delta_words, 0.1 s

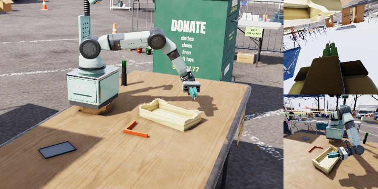R 299 615 1728, 6 14 -99, 100 0 6, 6. Camera 770, 1 34 94, 100 -2 0

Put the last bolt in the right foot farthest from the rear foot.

R right 36 down 28 away 21 tipnear 2 ccw 7 close 6
